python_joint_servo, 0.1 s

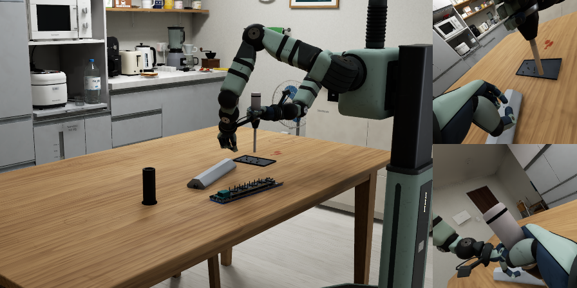R joints 93 5 38 97 -52 17 -4, 428 185 978, -33 94 -1, 94 33 2, 0, tips 13 41 100, 18 43 103, 4 30 98, -9 37 99. L joints 117 13 -30 107 -59 5 -38, 459 255 841, -13 -28 -95, -91 42 0, 2, tips 15 -28 91, 16 -50 92, 6 -36 62, -9 -34 55. Torso joints 719. Base. Camera -763 1803 1326, 63 -75 -23, -76 -65 1
right.servo_j([1.620, 0.081, 0.660, 1.687, -0.915, 0.301, -0.073])
right.gripper.move(0.000)
right.move_thumb(0.013, 0.041, 0.100)
right.move_index(0.018, 0.043, 0.103)
right.move_middle(0.004, 0.030, 0.098)
right.move_ring(-0.009, 0.037, 0.099)
left.servo_j([2.050, 0.236, -0.524, 1.862, -1.023, 0.086, -0.669])
left.gripper.move(0.002)
left.move_thumb(0.015, -0.028, 0.091)
left.move_index(0.016, -0.050, 0.092)
left.move_middle(0.006, -0.036, 0.062)
left.move_ring(-0.009, -0.034, 0.055)
torso.move(0.719)
base.move(0.000, 0.000, 0.000)

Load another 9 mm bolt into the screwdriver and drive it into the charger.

right.servo_j([1.625, 0.078, 0.661, 1.691, -0.908, 0.307, -0.073])
right.move_thumb(0.022, 0.064, 0.086)
right.move_index(0.016, 0.020, 0.088)
right.move_middle(0.004, 0.029, 0.097)
right.move_ring(-0.009, 0.035, 0.098)
left.servo_j([2.049, 0.240, -0.525, 1.861, -1.026, 0.084, -0.672])
left.move_thumb(0.015, -0.029, 0.091)
left.move_middle(0.005, -0.037, 0.063)
base.move(0.008, -0.021, 0.000)
